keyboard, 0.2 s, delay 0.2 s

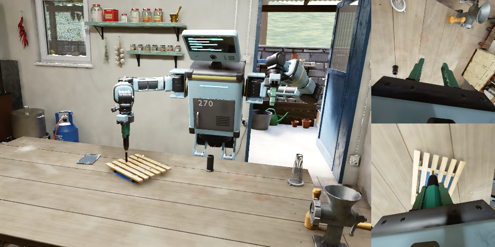R -318 489 1529, 0 100 0, 30 0 95, 29. L 422 250 1359, -10 91 -41, -22 -42 -88, 44. Base. Camera 691, 1 26 97, 100 -3 0

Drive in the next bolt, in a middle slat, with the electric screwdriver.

R> x29
